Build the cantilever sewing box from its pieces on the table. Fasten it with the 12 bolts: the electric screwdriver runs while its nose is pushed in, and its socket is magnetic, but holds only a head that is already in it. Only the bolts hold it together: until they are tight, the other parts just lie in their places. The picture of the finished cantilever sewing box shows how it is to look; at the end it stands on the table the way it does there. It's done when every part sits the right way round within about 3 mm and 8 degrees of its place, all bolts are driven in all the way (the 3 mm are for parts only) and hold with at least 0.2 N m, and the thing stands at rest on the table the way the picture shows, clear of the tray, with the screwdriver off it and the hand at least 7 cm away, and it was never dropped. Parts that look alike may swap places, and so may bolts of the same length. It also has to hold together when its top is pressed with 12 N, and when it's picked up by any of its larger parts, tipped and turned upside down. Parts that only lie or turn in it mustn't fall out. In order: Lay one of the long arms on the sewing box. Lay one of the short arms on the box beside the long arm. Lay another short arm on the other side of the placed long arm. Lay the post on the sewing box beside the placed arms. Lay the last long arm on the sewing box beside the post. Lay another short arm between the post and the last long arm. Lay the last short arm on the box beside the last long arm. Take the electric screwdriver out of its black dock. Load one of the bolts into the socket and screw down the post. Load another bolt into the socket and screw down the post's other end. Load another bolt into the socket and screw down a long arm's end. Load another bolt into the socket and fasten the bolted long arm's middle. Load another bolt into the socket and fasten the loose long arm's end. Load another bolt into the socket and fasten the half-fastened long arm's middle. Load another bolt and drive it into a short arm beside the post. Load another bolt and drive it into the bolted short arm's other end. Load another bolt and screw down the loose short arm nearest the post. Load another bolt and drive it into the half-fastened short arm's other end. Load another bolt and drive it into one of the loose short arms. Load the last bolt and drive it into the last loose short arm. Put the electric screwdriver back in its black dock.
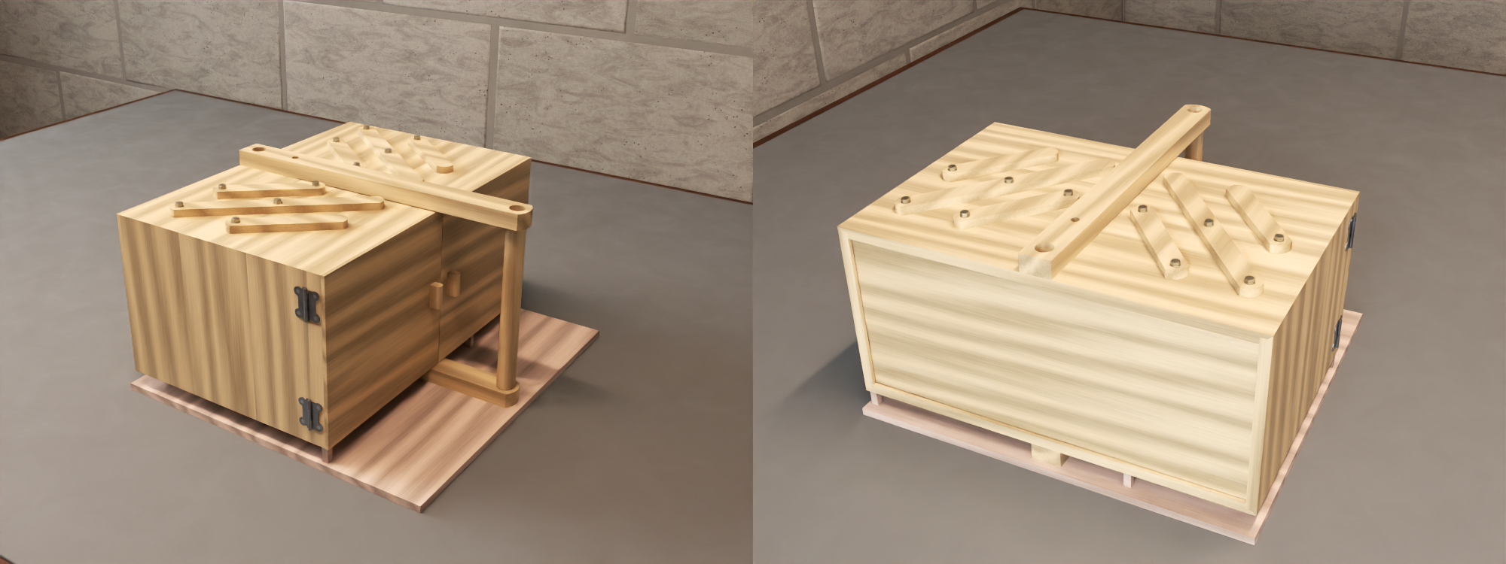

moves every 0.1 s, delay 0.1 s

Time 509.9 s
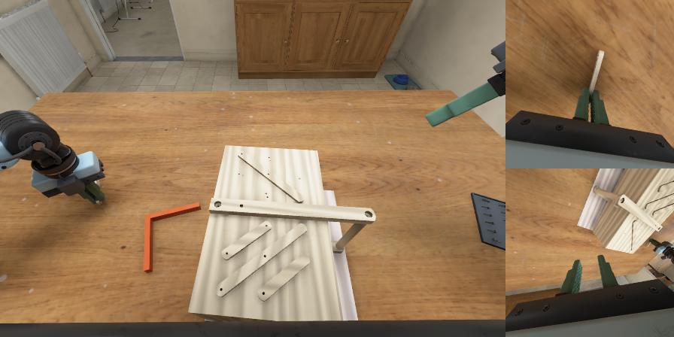C551 R571553319455587520422472443030e639544255 L402617319500600500587500548006e364550254

R458491507493509505500 L527469504501507491500
R453491508493510505500 L534467506502509489500e503491507
R450491508493510505500 L538466506502510487500
R450491509492510505500 L540466505502510486500
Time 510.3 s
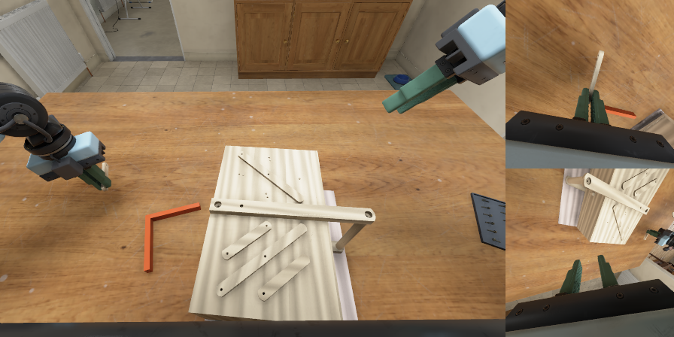C551 R553550322452586518418462457030e631544268 L415603321514599502591487539006e365548256

R449492510492510505500 L540469504502509486500
R448490511493510505500 L540469504503510486500
R448489510493510506500 L539468504503510486500
R450490509492510506500 L539466504502510486500
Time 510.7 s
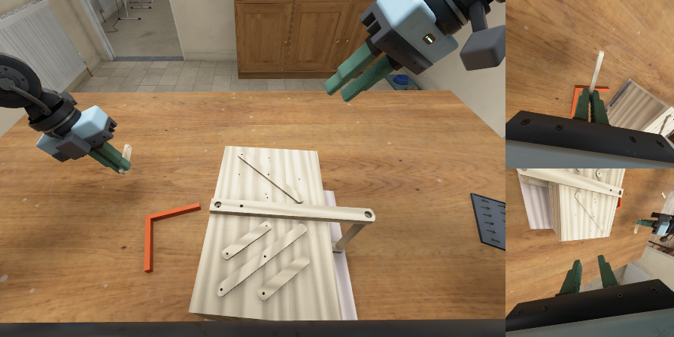C551 R530546327448584515416452475030e617542283 L432590323534594502591467524006e367546261

R451491508492510505500 L539465504502510486500e510494516
R450490508493511505500e464488520 L539466504503510487500
R450489508493511505500 L539467503503509487500
R451488509493510506500 L540466503503510486500
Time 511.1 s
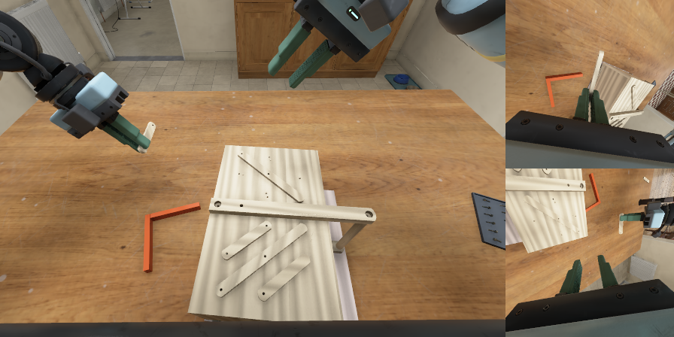C551 R509541330444582514417444495030e601538293 L449574325552586499585449509006e372544268

R454493509493509506500 L540468502502510486500
R458496508494508505500 L539466503502510486500
R465501507496507503500 L538466503502509487500
R473507505498504502500 L537468503502509487500
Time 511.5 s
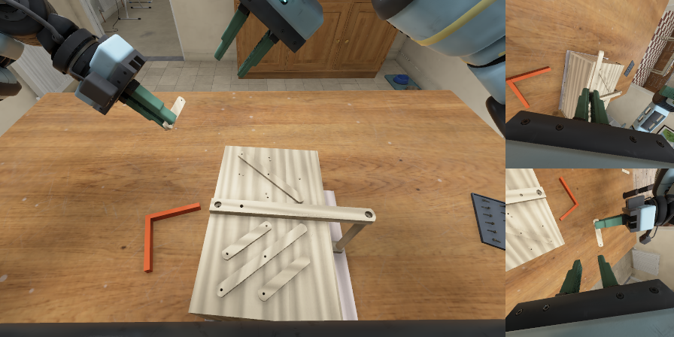C551 R490539334440579513421439511030e585534299 L466560326567574492573432495006e379543276

R482511503499502501500 L531473503502508489500
R490510502 L522481503502505492500
R495506501e500501500 L513488502501503495500
hold
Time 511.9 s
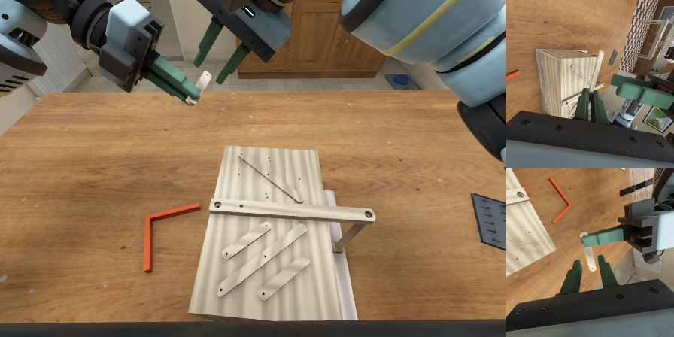C551 R483542335440579514423438514030e578535300 L478550328576564487562423486006e387543283

hold
R500500500
hold
L500500500
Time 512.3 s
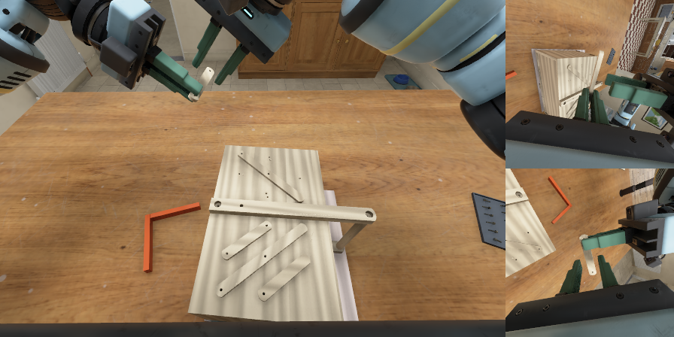C551 R482542335440579514423438514030e579535300 L478549328577563487561422486006e388543284

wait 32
R499501500
R496506500500500501500
R494509500
R494509501
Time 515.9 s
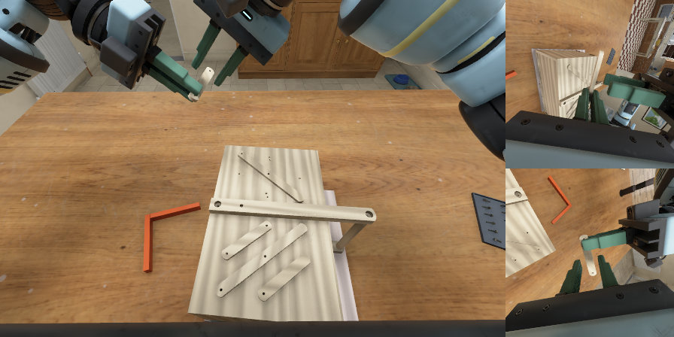C551 R482543335439578514423438514030e579536301 L478549328576563487562422486006e388543284

R495508501
R496507501
R497504500
hold
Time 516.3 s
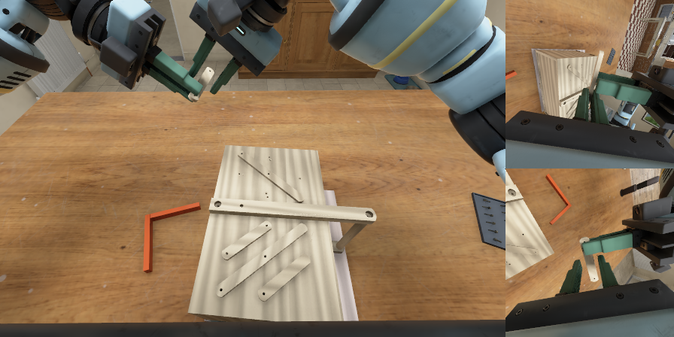C551 R479547335439578514423438514030e577537301 L478549328576563487562422486006e388543284

hold
R500500500500500500470
hold
hold
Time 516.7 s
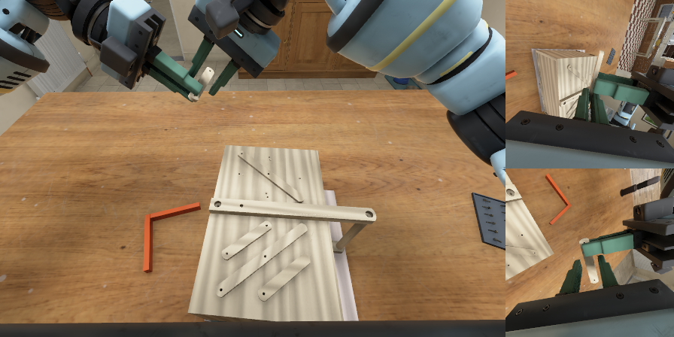C551 R479547335439578514423438514030e577538301 L478549328576563487562422486006e388543284

hold
hold
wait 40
L500500500500500500516
hold
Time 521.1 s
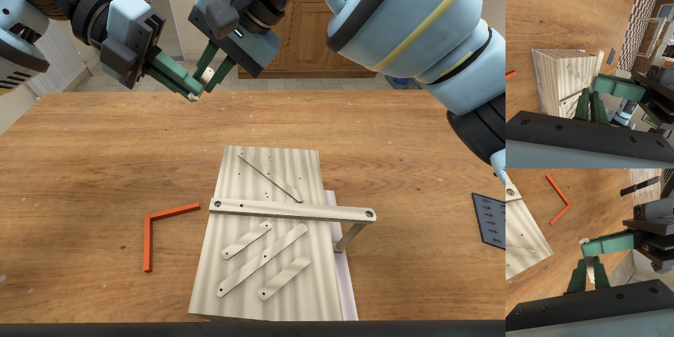C551 R479547335439578514423438514014e577538301 L478549328576563487562422486006e388543284

hold
hold
L499500500
L496497501
L491493501
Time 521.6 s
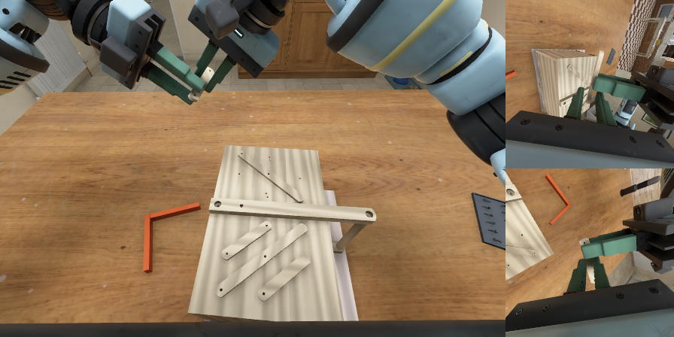C551 R479547335439578514423438514014e577538301 L478549328576563487562422486022e388543284

L484487502
L478484503
R501498498498499500500 L472483502501500501500
R502497496495497501500 L469485499501500502500
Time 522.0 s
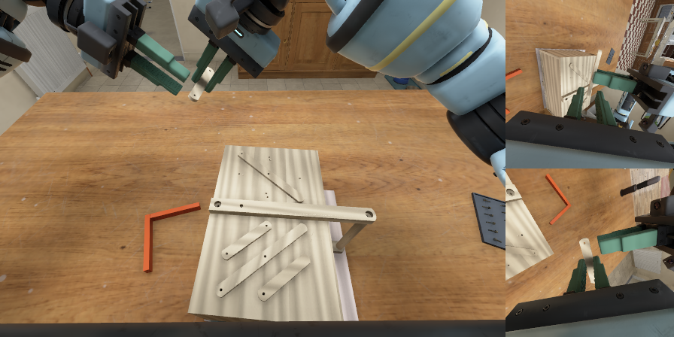C551 R479547335439578514423438514014e577538301 L472544329577563487562422486022e386541282

R502494493491494502500 L465494493501500505500
R503492490488492502500 L462505486501500508500
R505489489486491503500 L459512481502500510500e476495475
R506488488485490503500 L457516478502500511500
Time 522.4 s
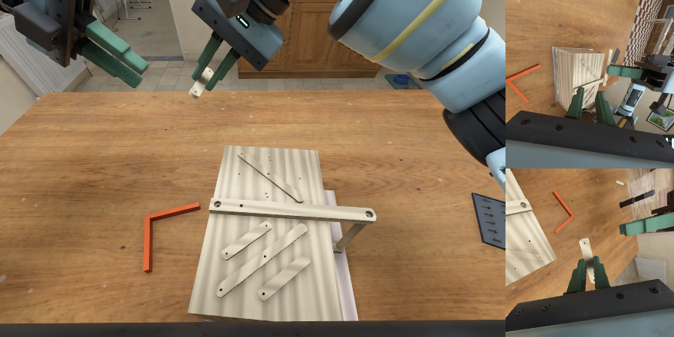C551 R480545332437578499423438516014e576538301 L457541326572568488567427485022e379539276

R506488488484490503500 L457516476502500512500
R506489488484490503500 L457517475501501512500
R506487488485489503500 L459515477501501511500
R506486488485489503500 L463514479502500510500
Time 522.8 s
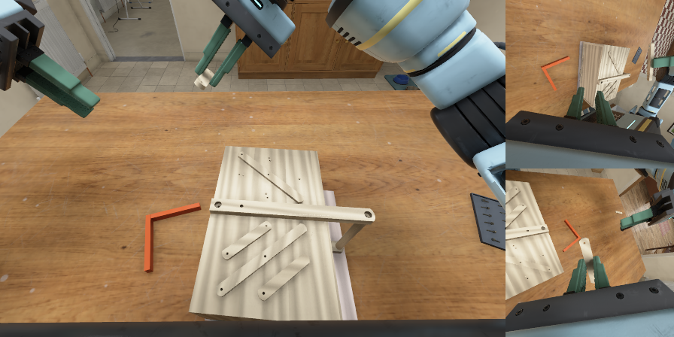C551 R483541327436571473424438519014e572539302 L438549316559580490578440483022e369539264

R507487488484490503500 L472511485502500508500
R507487489484490503500 L481507491500500506500
R508487490484490503500 L491504497
R507487489485490503500
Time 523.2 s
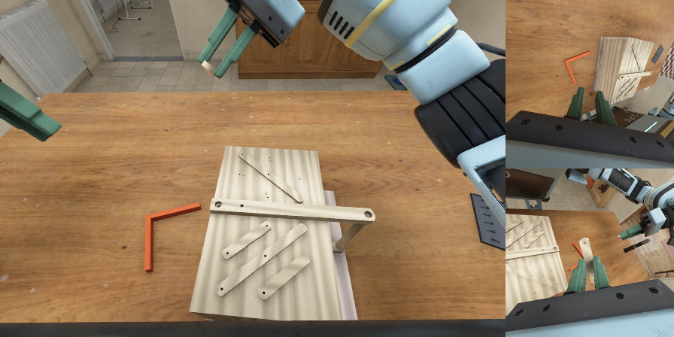C551 R486535322439559447423439521014e567539302 L426554309549587492585450482022e363539254

R506488489486490503500
R506489490487491502500
R505491493489493502500
R503494495493495502500
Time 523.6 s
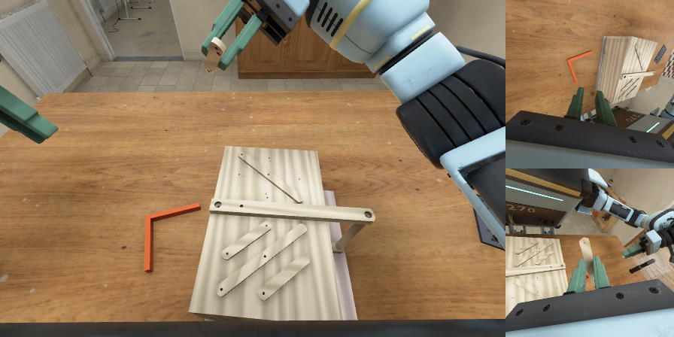C551 R489529318446543428423441523014e561540302 L425554309549587492585450482022e363539254

hold
R500499499499499500500
hold
hold
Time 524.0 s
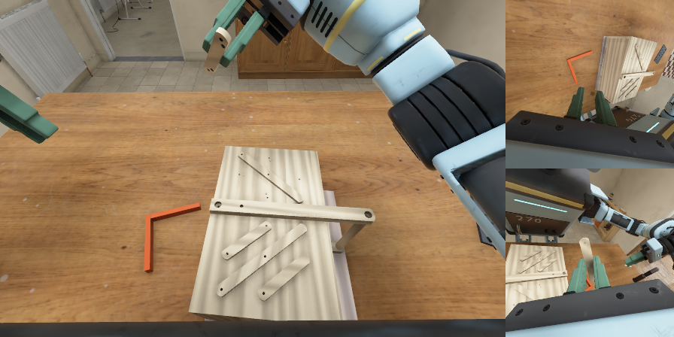C551 R490528316448537423423441523014e559540302 L425554309549587491585450482022e363539254

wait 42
R500501500 L499500499
R501504499502499499500 L494503499500498501500
R502507498505498498500 L487507498499495502505
R503513497509495498500 L476513495498491503500
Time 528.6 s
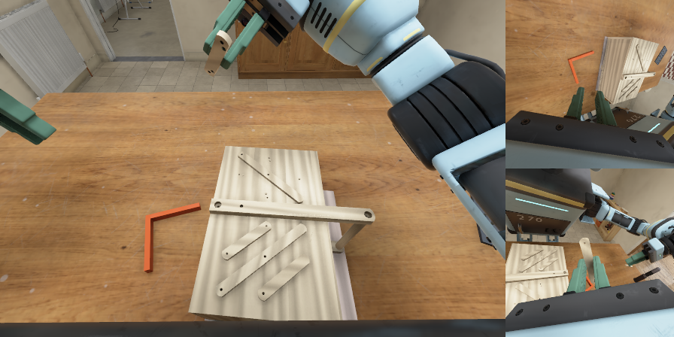C551 R490529316450539423422441521014e559540302 L423555308548587492586451484022e363539253

R504519495513493497500e505498500 L466517493498488504500
R505523494515492496500e510496501 L461520493497486505500
R506523494516492496500e512493500 L460522494497485505500e491500470
R506523496516492496500e512492500 L459522494497485505500
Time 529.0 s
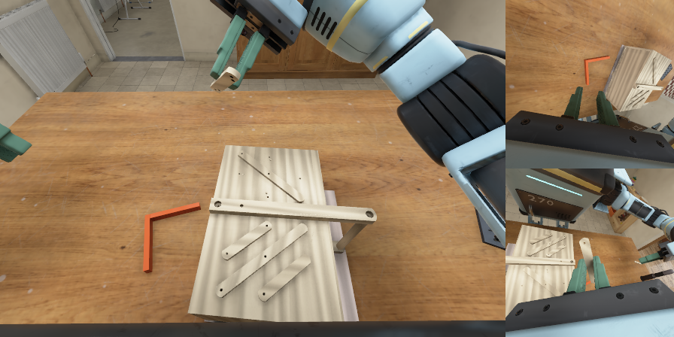C551 R492536314459556428418443502014e561538302 L409561305544590497590456502027e359539242

R506522496516492496500e512489499 L458521493497484506500e493496469
R506526496515492495500e512492499 L458524491496484506500
R505520495516491496500e513487498 L458520492497485506505
R506525496516492496500e513491499 L458524492496485505500
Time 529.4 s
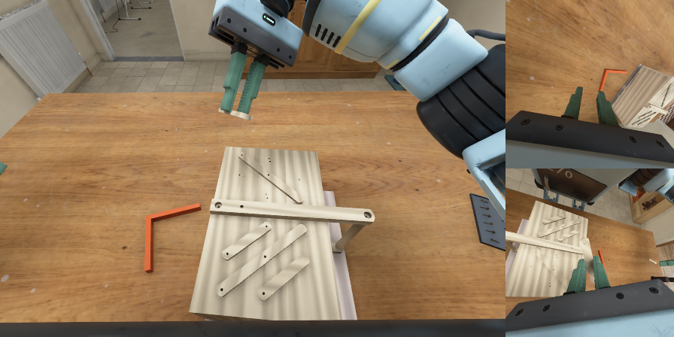C551 R494547312472574439416450479014e566535302 L391572302537593502590464525027e356540230

R505522496516492496500e513489498 L457522493497484505500
R506522496516492496500 L457522492497484506500
R506525496516492496500 L456524491496485506500
R505520497516491496500 L456522492497485506500
